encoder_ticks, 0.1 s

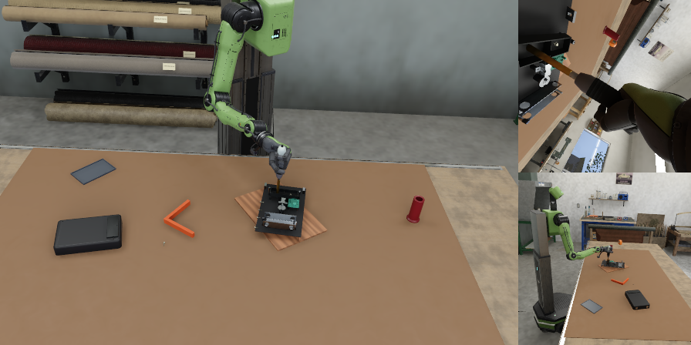R joints 1 19 98 -16 -68, 604 -318 961, 77 -63 -11, 63 77 -2, 0, tips 35 64 103, 20 37 68, 5 37 67, -10 34 61. Torso joints 759. Base. Camera 1659 -1142 1953, -65 46 -60, 55 84 4
2062,2265,3168,1871,1271,0,35,64,103,20,37,68,5,37,67,-10,34,61,759,0,0,2048

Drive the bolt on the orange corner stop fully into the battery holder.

2065,2263,3154,1883,1268,0,34,65,102,21,45,57,6,46,57,-10,44,54,759,0,0,2048
